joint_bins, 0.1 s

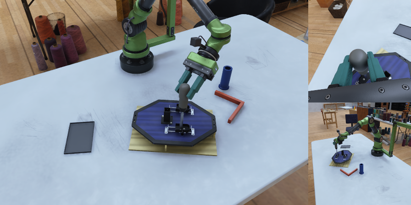R joints -20 30 -13 88 -76 75 -96, 517 -82 232, 28 -77 -57, -94 -33 0, 34. Camera 1015 -469 768, -64 36 -68, 49 87 -1

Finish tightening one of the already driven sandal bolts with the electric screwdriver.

128 128 128 128 128 128 128 0
